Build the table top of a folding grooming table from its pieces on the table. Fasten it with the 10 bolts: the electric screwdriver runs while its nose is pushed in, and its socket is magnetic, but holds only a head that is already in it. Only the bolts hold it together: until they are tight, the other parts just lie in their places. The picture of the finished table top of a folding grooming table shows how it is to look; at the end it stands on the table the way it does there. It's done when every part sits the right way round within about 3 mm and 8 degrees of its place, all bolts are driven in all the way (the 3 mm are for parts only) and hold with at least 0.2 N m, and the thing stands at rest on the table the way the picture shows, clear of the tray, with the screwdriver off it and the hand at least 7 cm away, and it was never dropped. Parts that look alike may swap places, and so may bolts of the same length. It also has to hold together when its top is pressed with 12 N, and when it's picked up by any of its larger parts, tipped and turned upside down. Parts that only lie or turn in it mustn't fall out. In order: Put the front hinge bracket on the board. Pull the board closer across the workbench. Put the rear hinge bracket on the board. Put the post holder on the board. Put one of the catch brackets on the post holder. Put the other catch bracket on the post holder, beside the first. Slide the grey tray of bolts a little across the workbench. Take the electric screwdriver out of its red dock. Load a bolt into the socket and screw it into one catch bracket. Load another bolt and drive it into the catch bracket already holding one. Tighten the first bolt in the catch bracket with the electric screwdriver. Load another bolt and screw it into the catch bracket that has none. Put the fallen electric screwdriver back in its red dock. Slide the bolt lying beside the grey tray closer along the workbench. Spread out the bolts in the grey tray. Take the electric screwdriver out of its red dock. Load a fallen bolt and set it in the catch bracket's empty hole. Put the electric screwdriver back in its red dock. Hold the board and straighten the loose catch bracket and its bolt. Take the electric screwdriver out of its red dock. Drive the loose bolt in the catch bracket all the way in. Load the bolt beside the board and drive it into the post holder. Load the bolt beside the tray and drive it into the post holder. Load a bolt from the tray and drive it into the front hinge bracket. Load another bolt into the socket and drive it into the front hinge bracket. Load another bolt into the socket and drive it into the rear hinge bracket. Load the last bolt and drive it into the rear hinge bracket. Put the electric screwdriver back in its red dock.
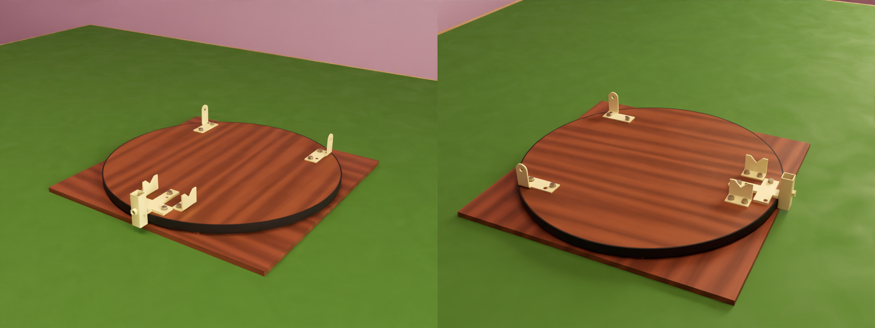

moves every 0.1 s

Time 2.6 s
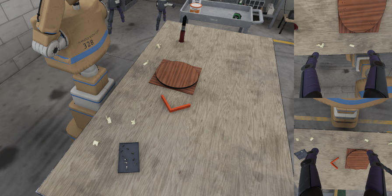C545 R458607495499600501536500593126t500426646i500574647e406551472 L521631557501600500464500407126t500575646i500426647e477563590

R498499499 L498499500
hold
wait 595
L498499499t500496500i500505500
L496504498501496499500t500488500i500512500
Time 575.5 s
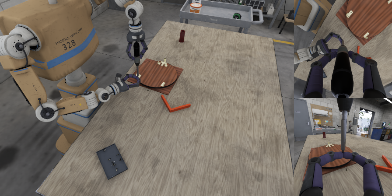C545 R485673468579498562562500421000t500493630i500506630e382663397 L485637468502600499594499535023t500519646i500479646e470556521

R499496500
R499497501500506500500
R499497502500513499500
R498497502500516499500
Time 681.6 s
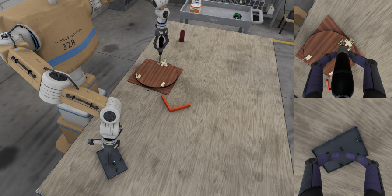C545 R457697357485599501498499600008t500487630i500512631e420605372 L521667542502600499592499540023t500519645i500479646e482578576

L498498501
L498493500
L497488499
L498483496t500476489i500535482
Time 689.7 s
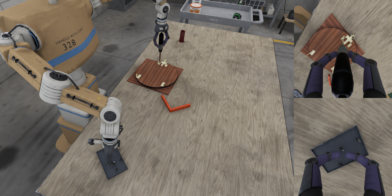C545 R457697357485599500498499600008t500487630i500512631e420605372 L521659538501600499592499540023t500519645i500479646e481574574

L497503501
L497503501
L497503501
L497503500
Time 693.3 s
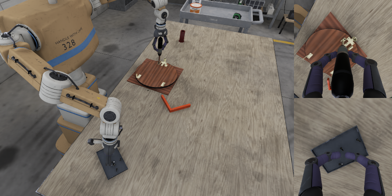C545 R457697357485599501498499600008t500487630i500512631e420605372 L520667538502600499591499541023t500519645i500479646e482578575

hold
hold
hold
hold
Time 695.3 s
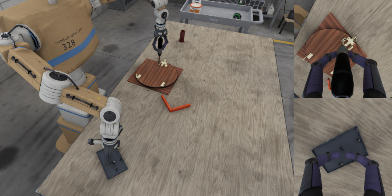C545 R457697357485599501498499600008t500487630i500512631e420605372 L520667538502600499592499540023t500519645i500479646e482578575

hold
hold
hold
hold
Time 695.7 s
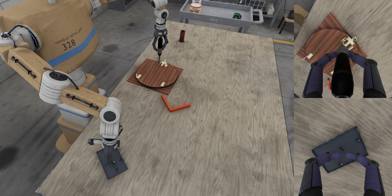C545 R457697357485599501498499600008t500487630i500512631e420605372 L520667538502600499592499540023t500519645i500479646e482578575

hold
hold
hold
hold
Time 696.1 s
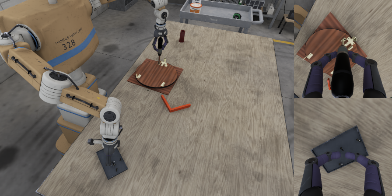C545 R457697357485599501498499600008t500487630i500512631e420605372 L520667538502600499592499540023t500519645i500479646e482578575

hold
hold
hold
hold
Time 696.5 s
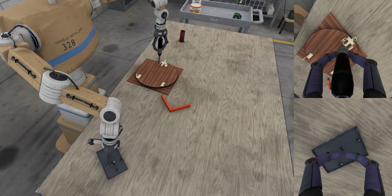C545 R457697357485599501498499600008t500487630i500512631e420605372 L520667538502600499592499540023t500519645i500479646e482578575

hold
hold
hold
hold
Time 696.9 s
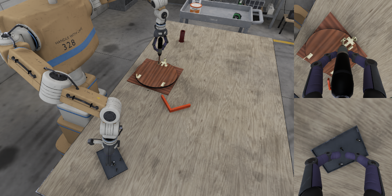C545 R457697357485599501498499600008t500487630i500512631e420605372 L520667538502600499592499540023t500519645i500479646e482578575

hold
hold
hold
hold
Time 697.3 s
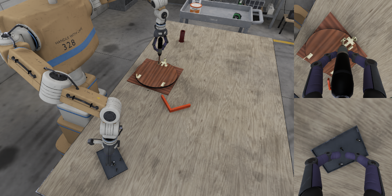C545 R457697357485599501498499600008t500487630i500512631e420605372 L520667538502600499592499540023t500519645i500479646e482578575

hold
hold
hold
hold
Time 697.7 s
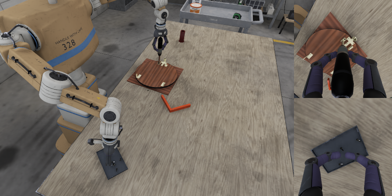C545 R457697357485599501498499600008t500487630i500512631e420605372 L520667538502600499592499540023t500519645i500479646e482578575

hold
hold
hold
hold
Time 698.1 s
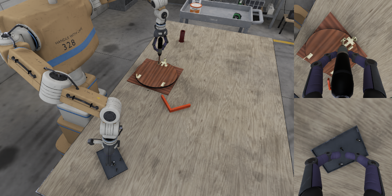C545 R457697357485599501498499600008t500487630i500512631e420605372 L520667538502600499592499540023t500519645i500479646e482578575

hold
hold
hold
hold
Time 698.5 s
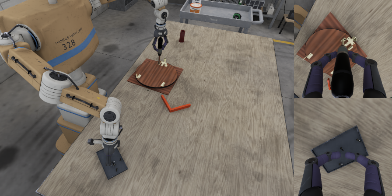C545 R457697357485599501498499600008t500487630i500512631e420605372 L520667538502600499592499540023t500519645i500479646e482578575

hold
hold
L498502501
L498500501
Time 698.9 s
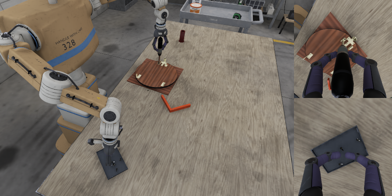C545 R457697357485599501498499600008t500487630i500512631e420605372 L520667538502600499592499540023t500519645i500479646e482578575

L498495501
L498490502
L499486503
L501480504
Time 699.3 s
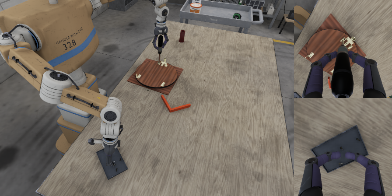C545 R457697357485599500498499600008t500487630i500512631e420605372 L520663539501600499592499540023t500519646i500479646e481576576

L503482505
L505486506
L502492504
L500495501
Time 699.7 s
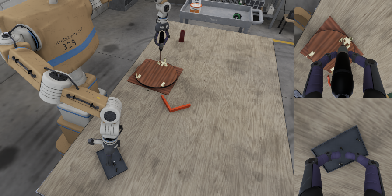C545 R457697357485599500498499600008t500487630i500512631e420605372 L522659541501600499592499540023t500519646i500479646e481574576

L499497500
hold
hold
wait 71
L498499500
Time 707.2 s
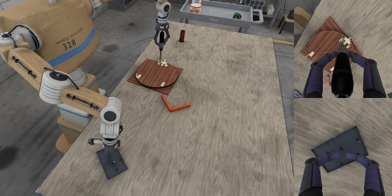C545 R457697357485599500498499600008t500487630i500512631e420605372 L522659541501600499592499540023t500519646i500479646e481574576

L497501501
L497503501
L497503501
L497503501
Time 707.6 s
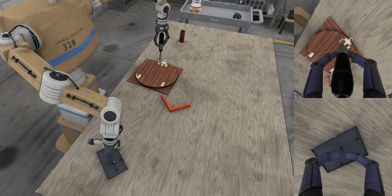C545 R457697357485599500498499600008t500487630i500512631e420605372 L521661542501600499592499540023t500519646i500479646e481575576

L498504500
L499504500
L499503500
L498502500
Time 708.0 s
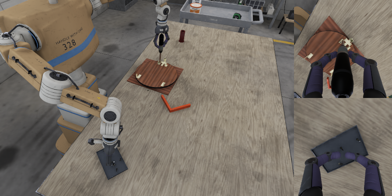C545 R457697357485599500498499600008t500487630i500512631e420605372 L521663542501600499592499540023t500519646i500479646e481576576

L498502500
L498502500e501500495
Re502498502 L498502500
L498501499
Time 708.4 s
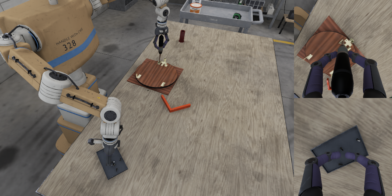C545 R457697357485599500498499600008t500487630i500512631e420604372 L521665542501600499592499540023t500519646i500479646e481577576

L499501500
L499502501
hold
L498501501
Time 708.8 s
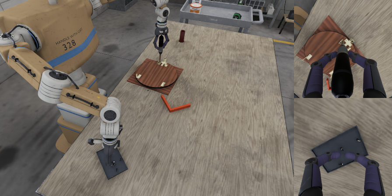C545 R457697357485599500498499600008t500487630i500512631e420604372 L521666542501600499592499540023t500519645i500479646e481577576

hold
hold
hold
L498500500
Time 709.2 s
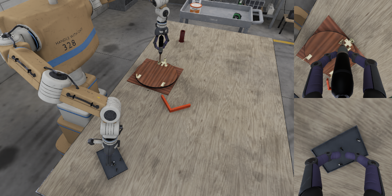C545 R457697357485599501498499600008t500487630i500512631e420604372 L521666542502600499592499540023t500519645i500479646e481577576

L498501500
L498502500
L498503500
L498503500
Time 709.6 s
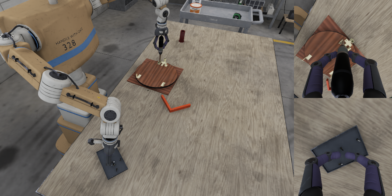C545 R457697357485599501498499600008t500487630i500512631e420604372 L521666542502600499592499540023t500519645i500479646e481577576

L498504500
L498504500
L498504500
L498505501
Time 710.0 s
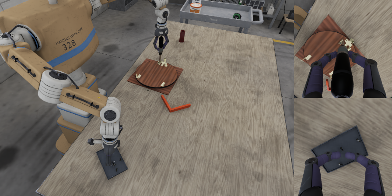C545 R457697357485599501498499600008t500487630i500512631e420604372 L521667542502600499592499540023t500519645i500479646e481578576

hold
hold
hold
L498505501
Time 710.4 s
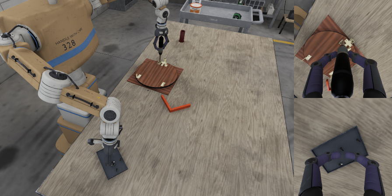C545 R457697357485599501498499600008t500487630i500512631e420604372 L521667542502600499592499540023t500519645i500479646e482578576

hold
hold
hold
hold
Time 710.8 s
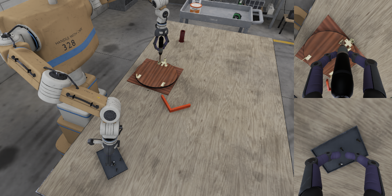C545 R457697357485599501498499600008t500487630i500512631e420604372 L521667541502600500592499540023t500519645i500479646e482578576

hold
hold
hold
hold
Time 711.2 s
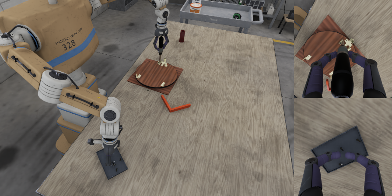C545 R457697357485599501498499600008t500487630i500512631e420604372 L521667541502600500592499540023t500519645i500479646e482578575

hold
hold
hold
hold
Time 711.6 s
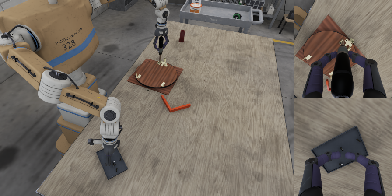C545 R457697357485599501498499600008t500487630i500512631e420604372 L521667541502600500592499540023t500519645i500479646e482578575

hold
hold
hold
hold
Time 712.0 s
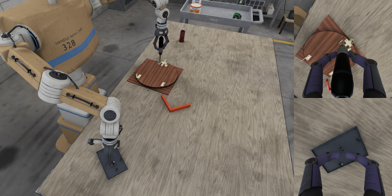C545 R457697357485599501498499600008t500487630i500512631e420604372 L521667541502600500592499540023t500519645i500479646e482578575

hold
hold
hold
hold
